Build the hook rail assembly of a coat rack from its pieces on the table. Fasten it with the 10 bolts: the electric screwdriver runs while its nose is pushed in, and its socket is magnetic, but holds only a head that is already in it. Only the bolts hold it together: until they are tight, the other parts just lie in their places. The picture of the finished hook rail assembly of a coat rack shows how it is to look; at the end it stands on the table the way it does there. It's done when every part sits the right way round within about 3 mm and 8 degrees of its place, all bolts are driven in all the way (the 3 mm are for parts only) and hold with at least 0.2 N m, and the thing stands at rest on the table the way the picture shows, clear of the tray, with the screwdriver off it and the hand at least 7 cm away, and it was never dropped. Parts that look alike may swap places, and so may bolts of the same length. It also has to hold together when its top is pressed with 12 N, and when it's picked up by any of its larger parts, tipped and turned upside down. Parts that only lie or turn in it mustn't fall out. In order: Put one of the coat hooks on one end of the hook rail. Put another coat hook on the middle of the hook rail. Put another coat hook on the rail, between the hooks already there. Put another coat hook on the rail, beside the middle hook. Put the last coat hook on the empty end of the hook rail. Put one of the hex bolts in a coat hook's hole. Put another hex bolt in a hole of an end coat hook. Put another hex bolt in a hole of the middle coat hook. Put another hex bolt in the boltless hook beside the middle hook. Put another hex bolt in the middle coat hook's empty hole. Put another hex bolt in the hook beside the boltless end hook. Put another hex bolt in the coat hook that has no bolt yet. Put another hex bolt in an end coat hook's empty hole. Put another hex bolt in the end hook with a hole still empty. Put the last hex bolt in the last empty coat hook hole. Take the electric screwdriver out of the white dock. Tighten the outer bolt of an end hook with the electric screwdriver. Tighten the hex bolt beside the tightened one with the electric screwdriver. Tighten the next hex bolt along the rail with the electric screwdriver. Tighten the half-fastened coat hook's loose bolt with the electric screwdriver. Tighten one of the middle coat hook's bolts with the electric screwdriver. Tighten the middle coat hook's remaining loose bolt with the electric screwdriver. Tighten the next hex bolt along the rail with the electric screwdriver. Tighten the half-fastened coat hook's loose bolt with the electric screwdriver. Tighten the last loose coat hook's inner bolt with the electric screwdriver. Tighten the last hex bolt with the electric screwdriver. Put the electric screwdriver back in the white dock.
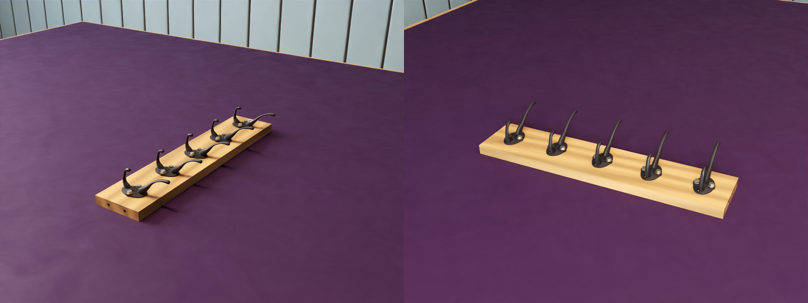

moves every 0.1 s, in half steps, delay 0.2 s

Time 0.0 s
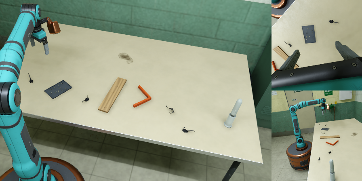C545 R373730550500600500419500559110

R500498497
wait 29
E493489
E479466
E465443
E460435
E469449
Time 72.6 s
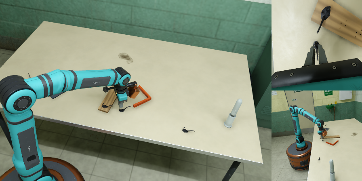C545 R490792504500600500468500595012

R499522498
R499520498
R499512498
R498508500
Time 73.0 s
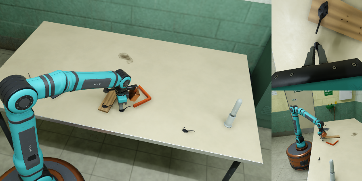C545 R490796504500600500477500597012

hold
hold
R498498500500500500497
hold
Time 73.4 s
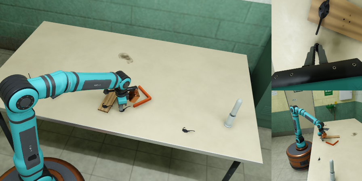C545 R490798504500600500477500597012

R498498500500500500497
hold
hold
hold
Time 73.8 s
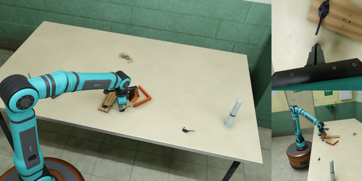C545 R490798504500600500477500597003

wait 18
R498496498
R498484498
R498470500
R491456510500508500500
R484452527500518500500
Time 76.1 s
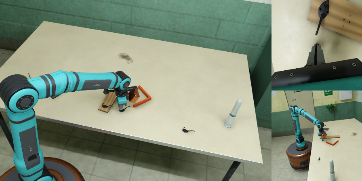C545 R490798504500600500477500597003

R471458555500534500500
R462470582500546500500
R455484598500556500500
R453492605500560500500
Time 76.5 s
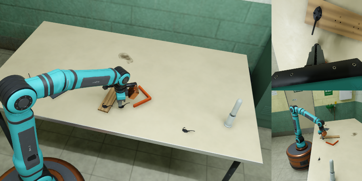C545 R488791507500600500485500599003

R456496602500556500500
R458498596500550500500
R461498583500538500500
R466498567500526502500
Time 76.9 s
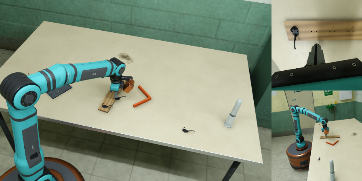C545 R481789523500600500515500599003

R475498549
R481498532503506501500
R489498517502502499500
hold
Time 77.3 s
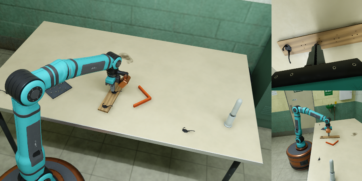C545 R476789535499600499532501595003

hold
hold
hold
hold
hold
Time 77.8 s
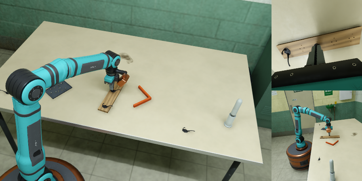C545 R475789538500600500533500594003

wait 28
R498500501
R498502501
R498506501
R500508500
R500512500
R500514500
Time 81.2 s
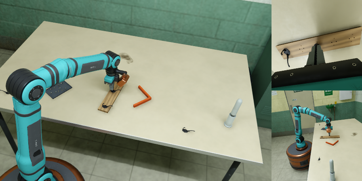C545 R474790538500600500533500594003

R500516500
R499516498
R499514498
R497510499
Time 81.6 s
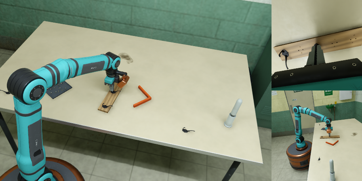C545 R475793538500600500533500594003

R497506499
hold
hold
hold
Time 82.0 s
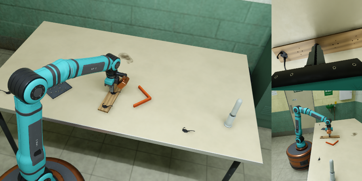C545 R475795538500600500533500594003

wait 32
R499498498500500500508
hold
hold
hold
R498496501
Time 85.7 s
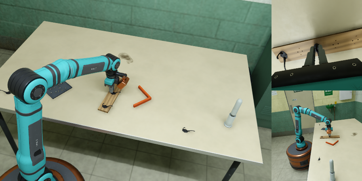C545 R475795538500600500533500594011

R497490499
R497484499
R499474498
R499470498
R499470498
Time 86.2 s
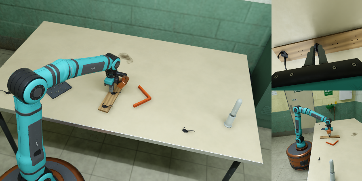C545 R474794538500600500533500594011

R499474498
R499480498
hold
hold
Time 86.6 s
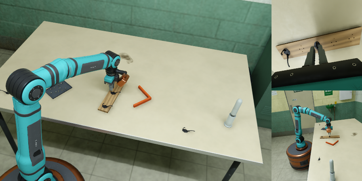C545 R474790538500600500533500594011

R500496500
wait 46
R499496498
R504486494
R513476489
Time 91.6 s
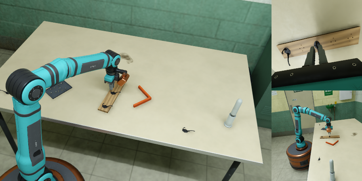C545 R475789538500600500533500594011

R534474477
R557478464500502500500
R582484449
R601488438
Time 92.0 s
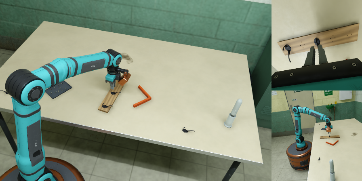C545 R478786536500600500533500594011

R611490431500504500500
R615494430
R614496428500504500500
R614496429499504498500
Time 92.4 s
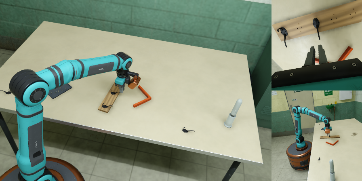C545 R493784527499600500535500594011

R611496427499504498500
R611498428499504498500
R611496427
R611496427499504498500
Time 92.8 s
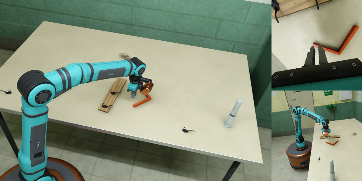C545 R511784516499600500537500593011

R611496428499504498500
R612496430499504498500
R614496432499504498500
R614498431500504500500
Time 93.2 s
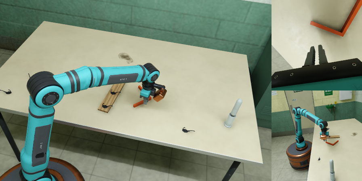C545 R529784504499600501539500592011

R613498433500504500500
R613500434500504500500
R610500433499504498500
R611500430499504498500
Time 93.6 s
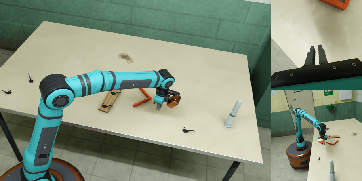C545 R547784494499600501541500591011

R611500426499504498500
R614502427499504498500
R607504431
R597506438
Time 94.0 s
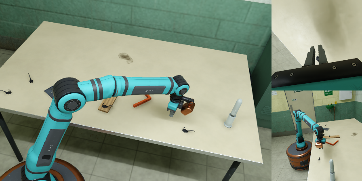C545 R566784483499600501543500590011

R580506450499502498500
R561508461
R541510475
R520512486
